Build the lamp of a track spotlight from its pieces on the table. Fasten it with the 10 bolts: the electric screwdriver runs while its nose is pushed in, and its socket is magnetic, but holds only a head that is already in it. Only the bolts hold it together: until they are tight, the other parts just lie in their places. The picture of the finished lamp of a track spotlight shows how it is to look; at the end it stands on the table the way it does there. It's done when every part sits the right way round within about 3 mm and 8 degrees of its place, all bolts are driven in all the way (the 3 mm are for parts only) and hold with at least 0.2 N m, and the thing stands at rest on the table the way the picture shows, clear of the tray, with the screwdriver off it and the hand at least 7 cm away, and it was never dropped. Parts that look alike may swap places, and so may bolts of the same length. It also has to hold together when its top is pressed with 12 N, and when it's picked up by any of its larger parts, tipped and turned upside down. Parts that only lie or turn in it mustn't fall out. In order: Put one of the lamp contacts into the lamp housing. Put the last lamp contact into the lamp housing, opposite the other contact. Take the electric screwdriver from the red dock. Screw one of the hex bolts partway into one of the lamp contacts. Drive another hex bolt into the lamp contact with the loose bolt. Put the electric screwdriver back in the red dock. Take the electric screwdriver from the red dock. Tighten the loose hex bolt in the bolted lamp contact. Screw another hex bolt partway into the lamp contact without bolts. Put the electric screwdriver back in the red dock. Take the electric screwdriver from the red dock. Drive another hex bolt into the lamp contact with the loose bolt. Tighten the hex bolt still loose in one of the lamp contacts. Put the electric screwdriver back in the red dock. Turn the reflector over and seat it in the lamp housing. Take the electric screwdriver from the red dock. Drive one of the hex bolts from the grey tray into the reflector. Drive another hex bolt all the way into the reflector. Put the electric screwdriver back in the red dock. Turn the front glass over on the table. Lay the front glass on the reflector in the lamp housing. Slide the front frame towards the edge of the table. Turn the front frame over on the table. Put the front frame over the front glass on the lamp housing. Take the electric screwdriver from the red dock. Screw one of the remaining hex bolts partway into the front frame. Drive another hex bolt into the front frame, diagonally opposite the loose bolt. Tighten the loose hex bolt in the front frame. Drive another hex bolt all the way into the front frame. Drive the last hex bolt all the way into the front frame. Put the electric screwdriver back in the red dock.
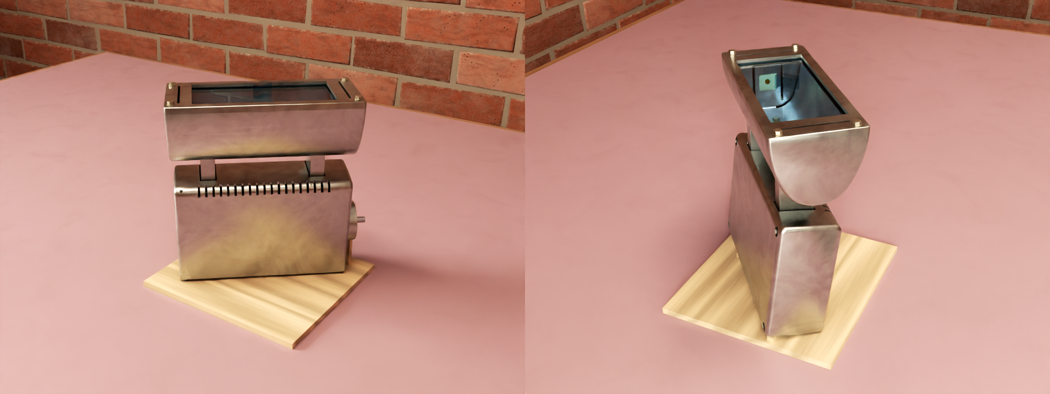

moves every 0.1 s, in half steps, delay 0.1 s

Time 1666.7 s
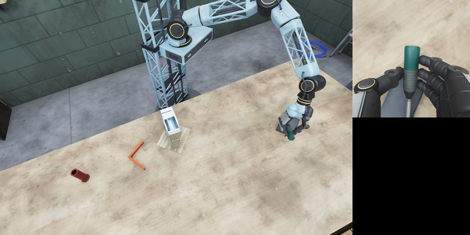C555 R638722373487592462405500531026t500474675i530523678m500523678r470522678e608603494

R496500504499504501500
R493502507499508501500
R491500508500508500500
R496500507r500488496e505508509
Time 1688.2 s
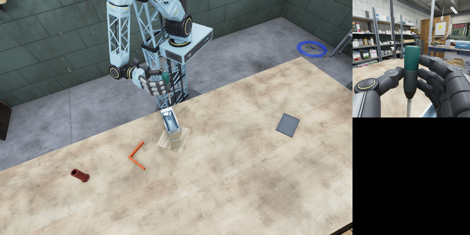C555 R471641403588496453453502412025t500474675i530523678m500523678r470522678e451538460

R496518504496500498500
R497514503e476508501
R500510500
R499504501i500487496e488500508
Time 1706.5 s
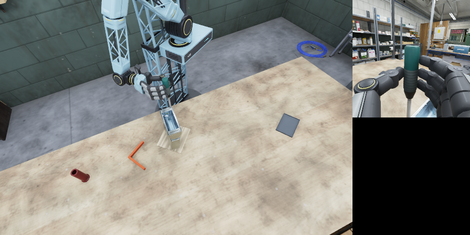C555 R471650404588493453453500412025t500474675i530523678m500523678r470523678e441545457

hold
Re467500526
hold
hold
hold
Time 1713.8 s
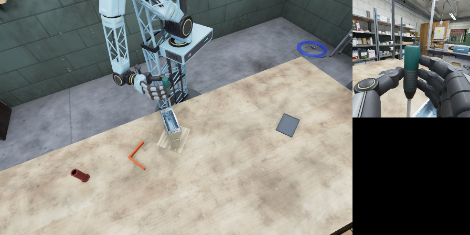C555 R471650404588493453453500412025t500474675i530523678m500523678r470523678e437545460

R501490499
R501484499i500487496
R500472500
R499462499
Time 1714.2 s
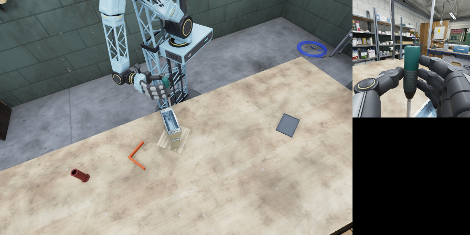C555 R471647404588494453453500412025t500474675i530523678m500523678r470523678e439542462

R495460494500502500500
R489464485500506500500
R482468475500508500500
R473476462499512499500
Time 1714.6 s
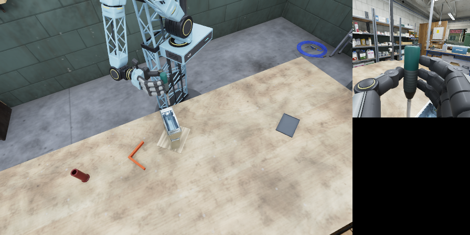C555 R469639402587494451451500413025t500474675i530523678m500523678r470523678e443537467

R462486451499516499500
R451498442500518500500
R443508433500522500500
R436514428500524500500
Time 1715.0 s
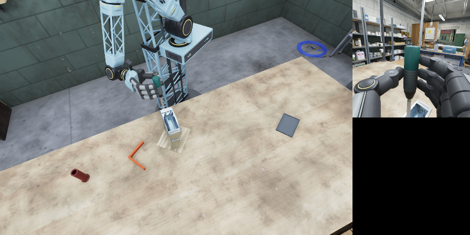C555 R460637390581494441441500419025t500474675i530523678m500523678r470523678e442539465

R432516427500526500500
R430516428499526499500
R429518432500526500500
R426518435500526500500
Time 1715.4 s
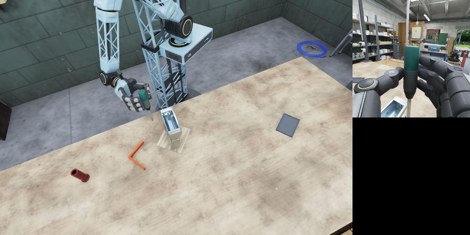C555 R445641374570493429428500430025t500474675i530523678m500523678r470523678e437545461

R424518439500526500500
R423518441500526500500
R420518443500526500500
R420516446500524500500
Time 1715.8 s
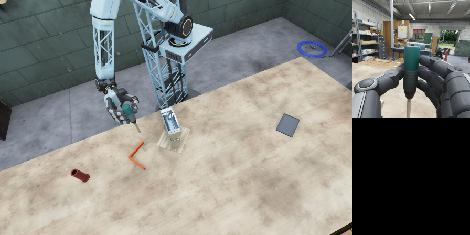C555 R428645360556493418417500444025t500474675i530523678m500523678r470523678e432551457

R418516448500524500500
R415516450500526500500
R414516452500526500500
R413516453500524500500
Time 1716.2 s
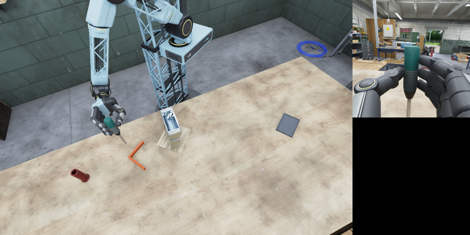C555 R410648349542493409409500458025t500474675i530523678m500523678r470523678e427557453

R411516454500524500500
R409516459500524500500
R408516463500524500500
R406516464500524500500
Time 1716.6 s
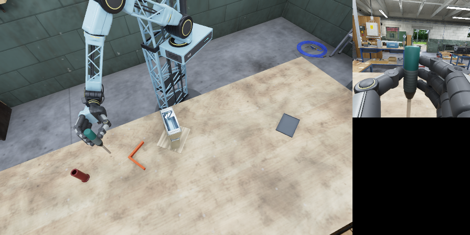C555 R391652339527493404404500473025t500474675i530523678m500523678r470523678e422564450

R405516466500524500500
R406514470500524500500
R405516474501522499500
R406516475500522500500
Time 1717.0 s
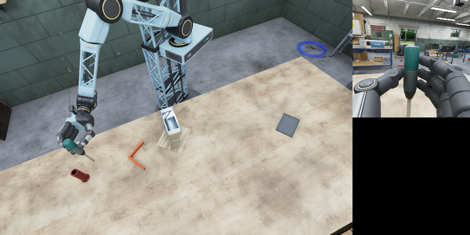C555 R370655331512493401401501488025t500474675i530523678m500523678r470523678e417572448

R409518478500522500500
R420522482500520500500
R431524485500518500500
R445526488500514500500
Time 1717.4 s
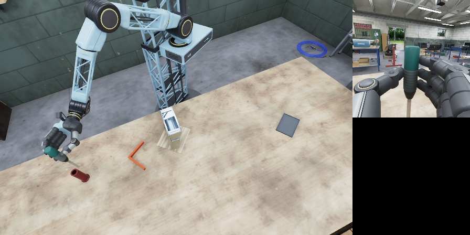C555 R351660326498493400400501502025t500474675i530523678m500523678r470523678e412581446

R459524491500510500500
R475524496
R487520498500504500500
R496514498
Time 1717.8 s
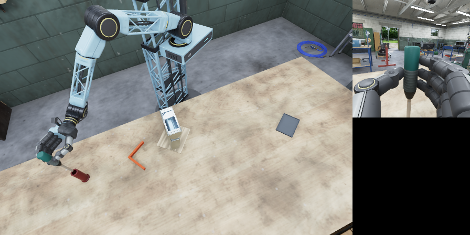C555 R343665325493493401400501507025t500474675i530523678m500523678r470523678e410587444

R500508500
hold
hold
hold
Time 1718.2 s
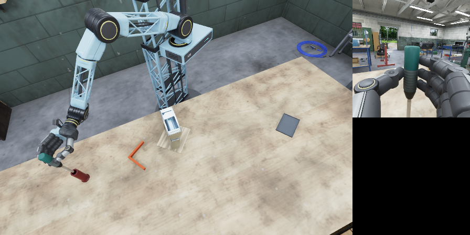C555 R343667324492493401400501508025t500474675i530523678m500523678r470523678e409588444

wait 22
R501500501
R500504503
R500514503
R497524503500500503500
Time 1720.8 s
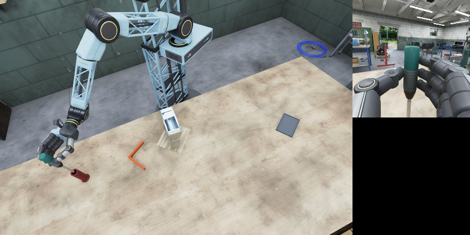C555 R343669325492493401400501508025t500474675i530523678m500523678r470523678e409589444

R497538503
R500548503
R501560501
R500566500
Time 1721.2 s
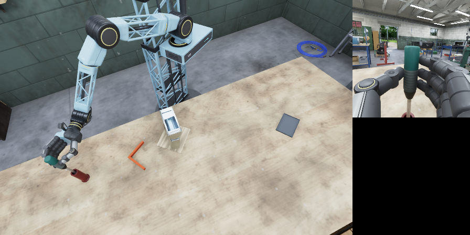C555 R343679325492493401400500508025t500474675i530523678m500523678r470523678e407597442

R499568501
R500560503
R501542501
R501528501
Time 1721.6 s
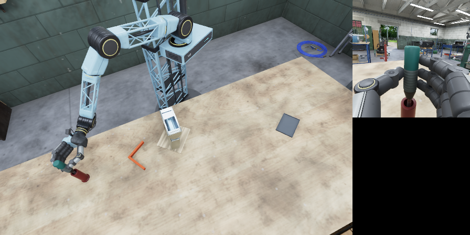C555 R342692325492493401400500508025t500474675i530523678m500523678r470523678e404607440

R500514500
hold
hold
hold
hold
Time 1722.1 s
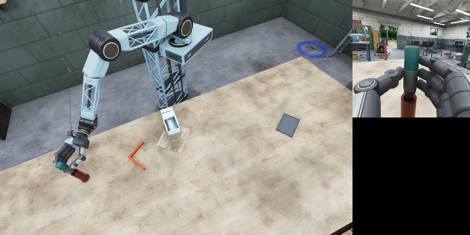C555 R342694325492493401400500508025t500474675i530523678m500523678r470523678e404609440

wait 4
R501498501
R501500501
R503502500
R503504500
R500508500
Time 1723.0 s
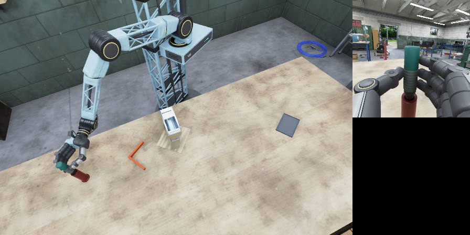C555 R343695325492493401400500508025t500474675i530523678m500523678r470523678e404610440

R500510500
R501510501
R501510501
R501510501
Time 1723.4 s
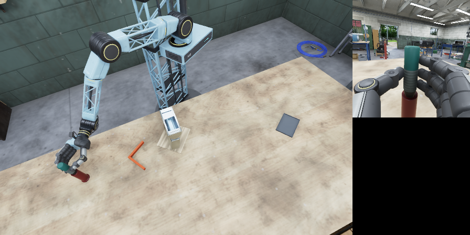C555 R343697325492493401400500508025t500474675i530523678m500523678r470523678e403612440

R501510501m500486495
R500498500
hold
hold
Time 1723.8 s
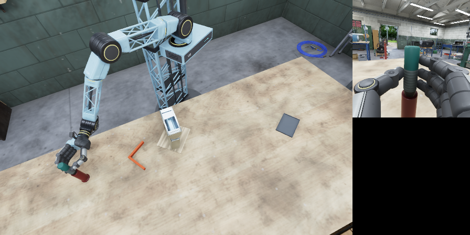C555 R343697325492493401400500508025t500474675i530523678m500523678r470522678e403612440

hold
hold
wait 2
R501500501t500513496i500492498m500492497r500492497
Rt500502500i500499500m500499500r500499500
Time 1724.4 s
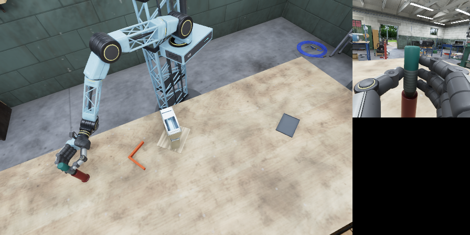C555 R343697325492493401400500508026t500474675i530523678m500523678r470523678e403612440

Rt500499500i500501500m500501500r500501500
hold
Rt500500499i500501500m500501500
Rt500499500r500501500
Rt500496500i500504500m500504500r500504500
Rt500491500i500509500m500508500r500510500
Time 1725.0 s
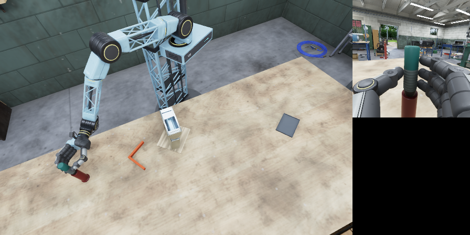C555 R343697325492493401400500508030t500472675i530525678m500525678r470525678e403612440

Rt500488500i500511500m500511500r500512500
Rt500492500i500508500r500509500
Rt500496500r500504500
hold
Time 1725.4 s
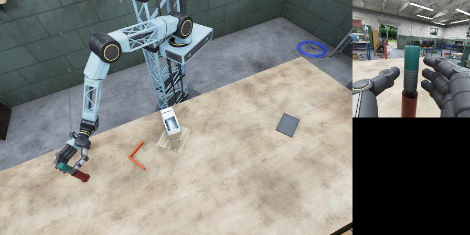C555 R343697325492493401400500508051t500462676i530536678m500536678r470536679e403612440

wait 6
Rt500499500i500501500m500501500r500501500
R501498507
R502498514t500498500i500502500m500502500r500502500
R502498526t500498500i500502500
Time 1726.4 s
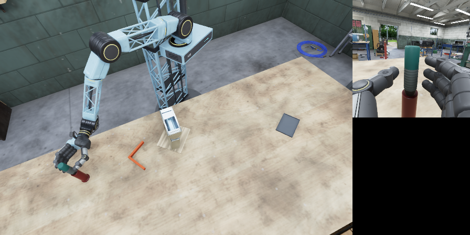C555 R343697326492493401400500508054t500461676i530537678m500537678r470537679e403611440

R503496535i500502500
R503486544t500496500i500504500m500503500r500503500
R504474548t500498500i500502500m500502500r500502500
R503466547t500496500i500504500m500504500r500504499
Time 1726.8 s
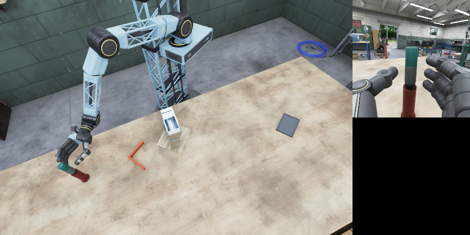C555 R344695335492493401400500508059t500458676i530540678m500540678r470540678e402604444

R501458540t500498500i500501500m500502500r500502500
R500454530t500497500i500503500m500503500r500503500
R501456518
R503466509
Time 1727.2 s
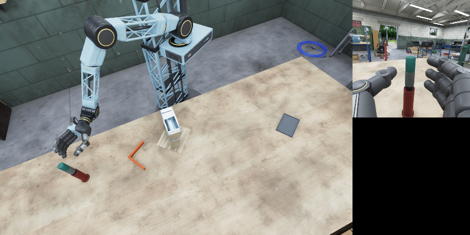C555 R344685342492493401400500508064t500456676i530542678m500542678r470542678e403594447

R501478501
hold
R500496500
hold
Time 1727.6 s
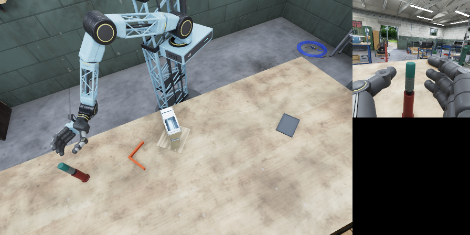C555 R344682342492493401400500508065t500455675i530543678m500543678r470543678e404592448

hold
hold
hold
hold
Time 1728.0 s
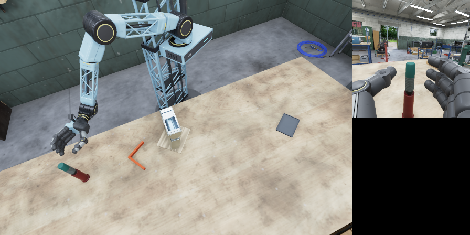C555 R344682342492493401400500508065t500455675i530543678m500543678r470543678e404592448

hold
hold
hold
hold
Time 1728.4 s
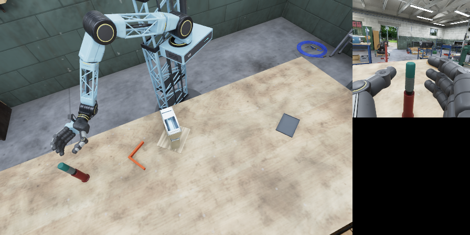C555 R344682342492493401400500508065t500455675i530543678m500543678r470543678e404592448

done
